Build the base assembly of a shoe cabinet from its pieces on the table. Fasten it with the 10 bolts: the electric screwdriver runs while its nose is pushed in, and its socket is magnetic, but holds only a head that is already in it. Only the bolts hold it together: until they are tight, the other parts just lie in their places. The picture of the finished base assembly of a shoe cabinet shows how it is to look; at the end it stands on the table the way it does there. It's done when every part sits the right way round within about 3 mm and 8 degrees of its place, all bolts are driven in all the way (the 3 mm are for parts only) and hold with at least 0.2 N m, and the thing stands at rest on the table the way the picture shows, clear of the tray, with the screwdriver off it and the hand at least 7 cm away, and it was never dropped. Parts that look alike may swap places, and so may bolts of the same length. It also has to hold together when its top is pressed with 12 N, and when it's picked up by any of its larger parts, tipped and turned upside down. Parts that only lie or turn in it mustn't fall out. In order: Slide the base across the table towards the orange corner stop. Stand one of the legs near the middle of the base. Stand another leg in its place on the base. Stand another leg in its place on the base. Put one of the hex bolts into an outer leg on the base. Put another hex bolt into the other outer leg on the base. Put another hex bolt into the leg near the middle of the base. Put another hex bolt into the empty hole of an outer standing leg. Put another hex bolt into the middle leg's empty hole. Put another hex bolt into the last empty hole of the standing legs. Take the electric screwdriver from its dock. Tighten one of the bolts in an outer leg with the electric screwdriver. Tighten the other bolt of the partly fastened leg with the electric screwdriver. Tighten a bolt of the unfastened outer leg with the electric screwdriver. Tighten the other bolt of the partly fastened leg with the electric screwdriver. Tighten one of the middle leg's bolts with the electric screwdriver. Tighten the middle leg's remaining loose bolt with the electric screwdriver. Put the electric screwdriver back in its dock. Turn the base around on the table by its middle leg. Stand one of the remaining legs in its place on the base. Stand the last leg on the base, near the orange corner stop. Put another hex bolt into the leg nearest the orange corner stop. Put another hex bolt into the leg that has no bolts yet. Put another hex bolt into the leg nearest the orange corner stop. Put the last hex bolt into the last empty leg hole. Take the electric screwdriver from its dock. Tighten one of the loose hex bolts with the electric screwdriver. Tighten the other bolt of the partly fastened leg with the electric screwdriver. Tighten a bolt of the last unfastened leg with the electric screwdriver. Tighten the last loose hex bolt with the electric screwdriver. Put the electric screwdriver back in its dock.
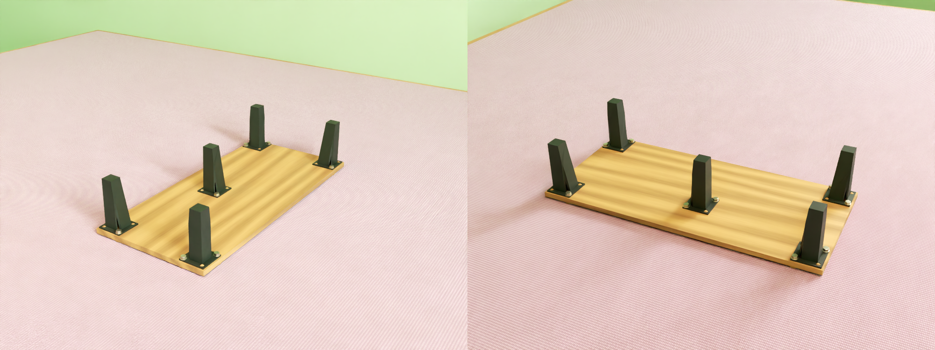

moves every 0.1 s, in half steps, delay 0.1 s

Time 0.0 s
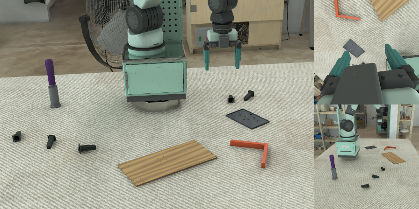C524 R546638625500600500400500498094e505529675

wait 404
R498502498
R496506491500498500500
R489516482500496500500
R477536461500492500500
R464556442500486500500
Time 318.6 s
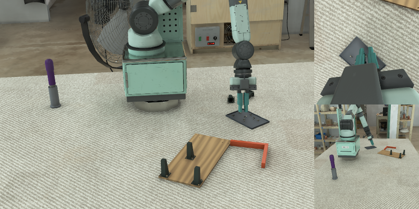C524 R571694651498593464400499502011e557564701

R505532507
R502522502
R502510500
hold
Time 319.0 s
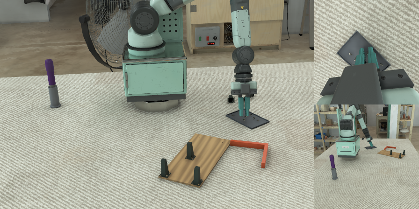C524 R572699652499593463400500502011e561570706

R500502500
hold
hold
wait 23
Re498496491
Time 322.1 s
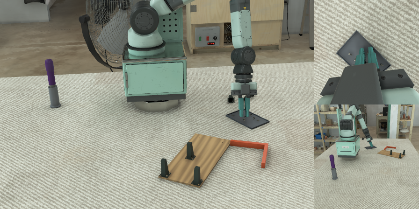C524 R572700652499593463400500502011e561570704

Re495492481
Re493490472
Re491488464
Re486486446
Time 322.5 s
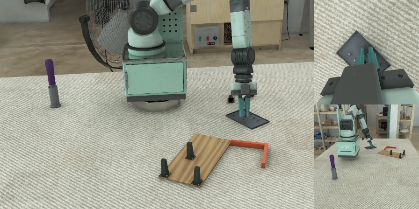C524 R572700653499593463400500502011e560569700

R498500500496500499500e488490453
R500500500486500499500
R500502502475500501500e516520534
R500504502473500501500e509518494
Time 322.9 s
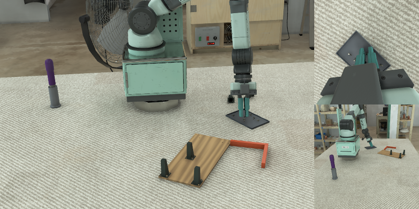C524 R572700652499591459400500502011e558567694

R496508501475500501500e492520411
R498504500475500501500e478534349
R502502500471500501500e472562336
R504500501470500498500e475588363
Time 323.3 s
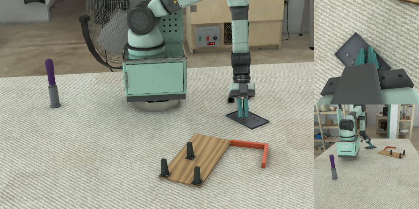C524 R571701653497582443400498502011e558572680

R502502502470500498500e481602395
R502504502469500500500e491602431
R500506502469500500500e496602457
R499506504471500501500e501590474
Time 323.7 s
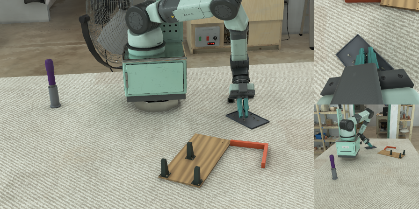C524 R572701653497569428400499503011e553591658

R497508504
R498510502
R498510500
R500510500e500512498
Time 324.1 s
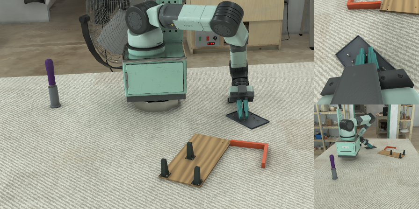C524 R572702654497559420400499503011e554603655

R500500500
hold
hold
hold
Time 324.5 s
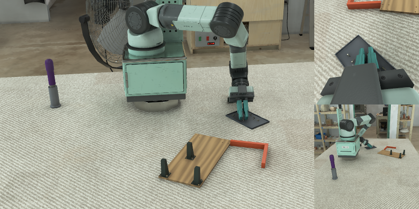C524 R572702654497559420400499503011e553603654

hold
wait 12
R500500502498500500497
hold
hold
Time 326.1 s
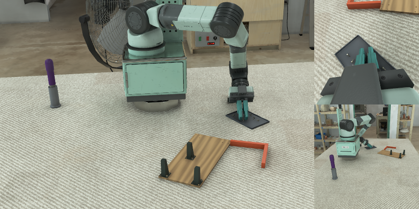C524 R572702654497559419400499503011e554603654

R500500500500500500497
hold
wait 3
R500500500500500500508
hold
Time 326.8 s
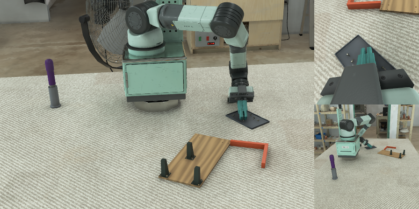C524 R572702654497559419400499503005e554604655

hold
hold
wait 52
R500496500
R500486498
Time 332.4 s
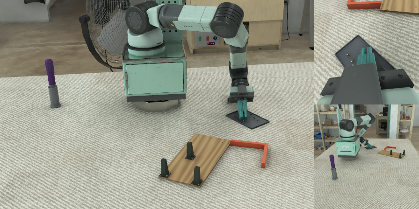C524 R572702654497559419400499503005e554604655

R499474496502500500500
R496466487504504501500
R491468470506510499500
R481478441513518496500
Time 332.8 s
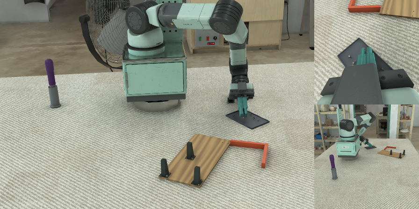C524 R571698653497560420400499503005e552599653

R468486419518526493500
R457488402522532492500
R451484401524532490500e399460422
R449482403524532490500
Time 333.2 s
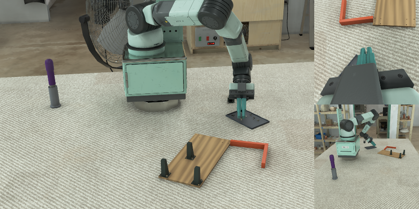C524 R567694641488567427401501517005e539591641

R447482405523532488500
R445482404523532486500
R444480410523530486500
R442478410523530486500e389476465
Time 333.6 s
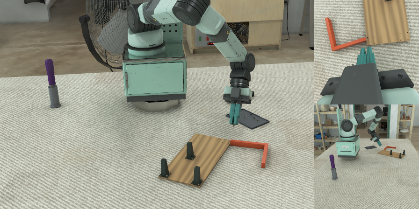C524 R555690619478581445409504542005e518583629

R443480414521530484500
R439482413522532482500
R438484417520530481500
R435488414520530481500e399506485
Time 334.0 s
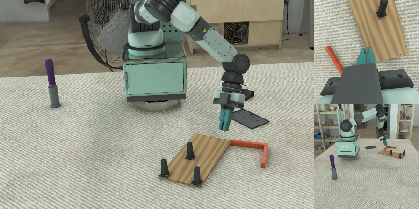C524 R543686601478591464422506562005e495578623

R437490415520528479500
R433492412521528477500
R437494415519526477500e416534492
R437498415519526477500
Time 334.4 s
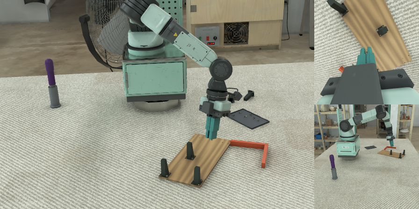C524 R532684585485597479435506576005e476581620

R438502417519526475500
R435506414519526473500e440566493
R437512415519524473500
R445520414519522473500
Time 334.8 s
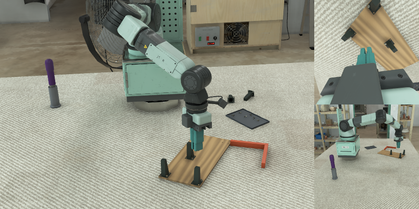C524 R517684566502600496453504588005e462591619

R458528423517520475500
R474540442512516480500
R494550464507510487500
R511556486503504494500
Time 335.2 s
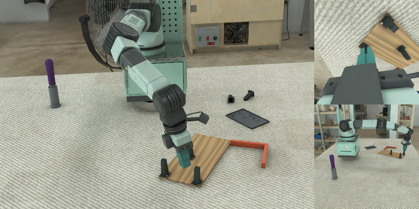C524 R508689550520598507467500594005e462609617

R518552499
R514538503
R508522501
Re498512502
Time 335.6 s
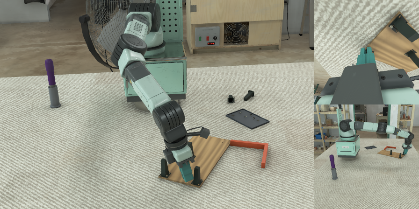C524 R511699549523597508468500595005e467617616

hold
hold
hold
hold
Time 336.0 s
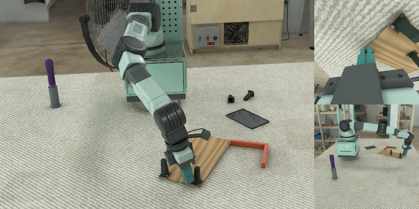C524 R511700549523597508468500595005e467619616

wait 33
R500502502
R500506502
R500508502
R502508502
R502506502
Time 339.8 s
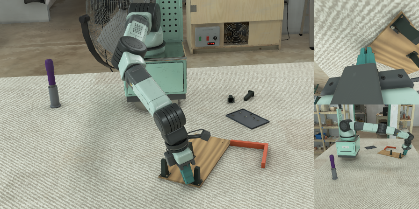C524 R511701549523597508468500595005e467619616

R500506500
R500506500
R500506500
R500506502
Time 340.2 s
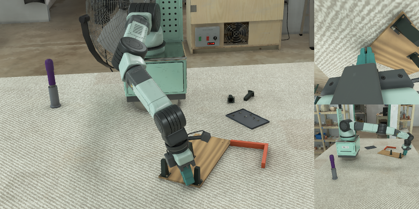C524 R511702549523597508468500595005e467620616

R500506500
hold
R500500500
hold
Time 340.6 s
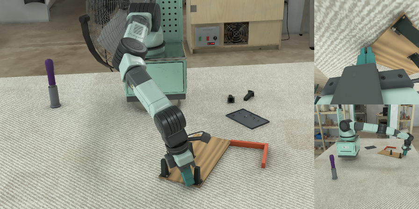C524 R511703549523597508468500595005e467620616

hold
hold
hold
hold
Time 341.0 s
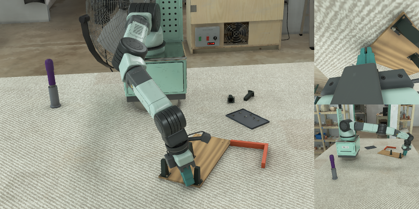C524 R511703550523597508468500595005e467620616

hold
hold
R500500500500500500515
R498500500500500500506
hold
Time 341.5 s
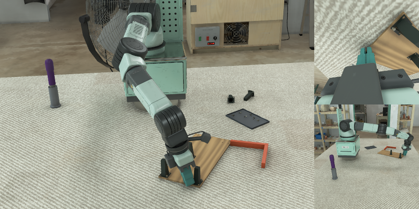C524 R511703550523597508468500595009e467620616

R500500500500500500497
hold
R500500500500500500497
R500500500500500500497
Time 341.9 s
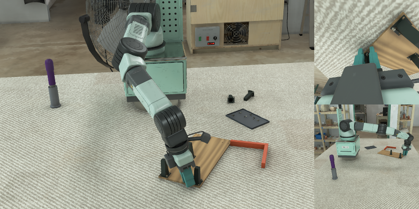C524 R511703550523597508468500595017e467620616

hold
hold
R500500500500500500497
hold
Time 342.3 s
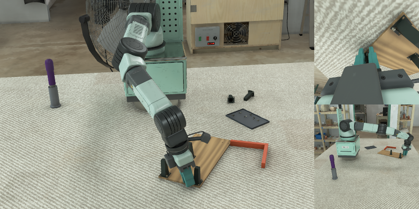C524 R511703550523597508468500595014e467620616

hold
hold
hold
hold
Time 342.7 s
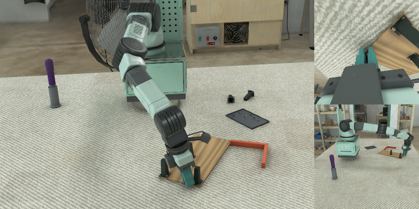C524 R511703550523597508468500595011e467620616

hold
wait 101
R500498500
R496490499
R490480498
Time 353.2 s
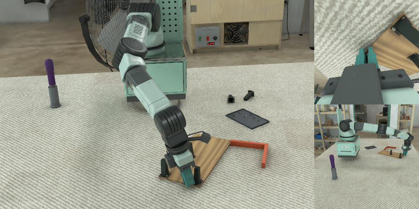C524 R511703550523597508468500595011e467620616

R482464499
R477452506
R482454533501502506500
R493470568502506511500e437436512
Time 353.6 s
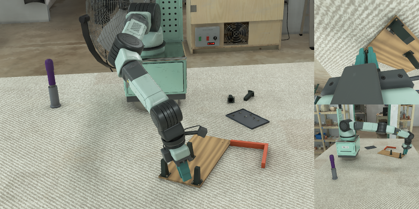C524 R508696550523597508468500595011e463615616

R517484593502506513500
R535486596500506512500
R553482595500504512500e503434507
R561476595502504513500
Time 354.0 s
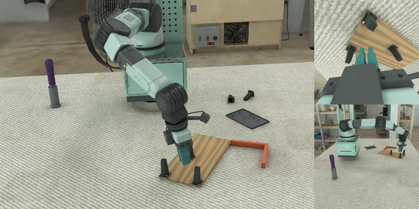C524 R510692566515599507472497596011e454601619

R566476592502504513500
R569476586500504512500e547448501
R574476585500504512500
R574476583500504512500
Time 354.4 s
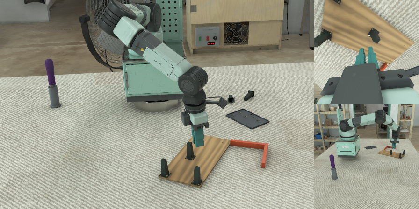C524 R523687585506600507476495597011e460588620

R574478581498502512500e571462503
R574482581497502514500
R572484581497504514500
R574484583497504514500e586478510
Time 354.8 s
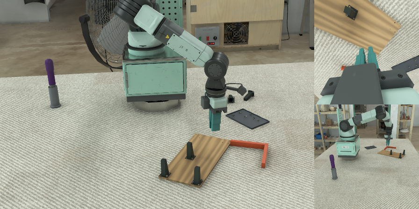C524 R538683601497600505478494597011e475580620

R572486585497502514500
R573492589497502514500
R567498588495504515500e622460545
R565500589495504515500e650434579
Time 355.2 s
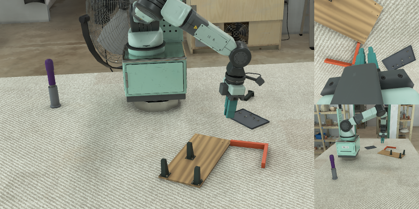C524 R553680619487599503481494598011e493576623

R561502595495502515500e661430608
R554506594495504515500e647450615
R548512601495504515500e634470621
R540518601493504515500e619488622
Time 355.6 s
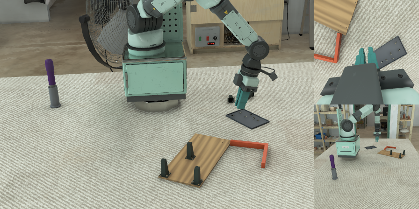C524 R565681638476597500484496599011e524564642

R530534601493502515500e612508621
R518552589495502515500e596528606
R510566565498502512500e575546575
R507570540e558552550
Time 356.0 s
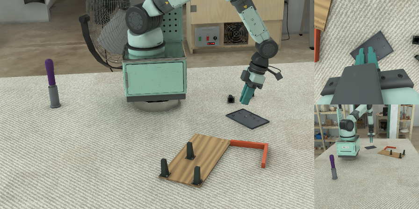C524 R571688657465594497487499599011e546565665

R501556514
R501532504e519522516
R500514500498500500500
hold
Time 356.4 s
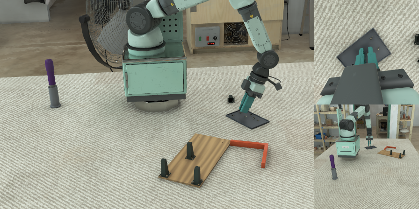C524 R572699662463593497488499599011e555573672

R500500500500500500500
hold
R500500500
hold
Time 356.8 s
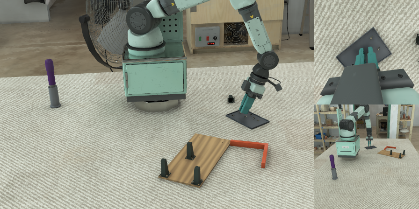C524 R572699662463593496488499599011e555573673

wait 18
R500500498498500510500
R502502498498500522500e526534525
R502504500496500530500e535550539
R502504500496500532500e537556544
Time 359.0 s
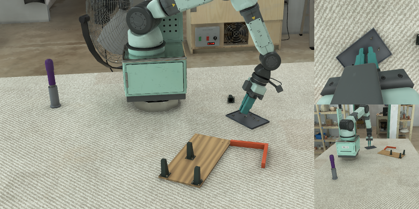C524 R572699662456590495488499599011e558576675

R502502498496500532500e533560539
R504502501496500530500e529564538
R504504501496500530500e526568535
R502506500494500529500e522572533
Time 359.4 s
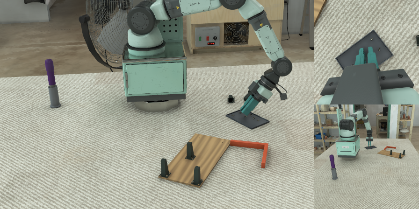C524 R573700662438578494488499599011e564588683

R502506498494500529500
R504504499496500530500
R502506500498502524500
R500508500
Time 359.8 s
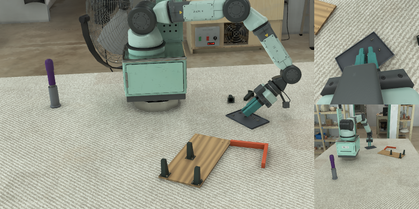C524 R574701662423563492488499599011e568603688

R498510500499500504500
R500510498
R500508500
R500500502
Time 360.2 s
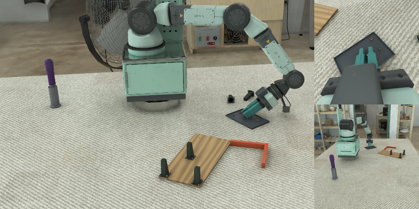C524 R574702662420559492489499599011e568609688

R498500502
hold
hold
hold
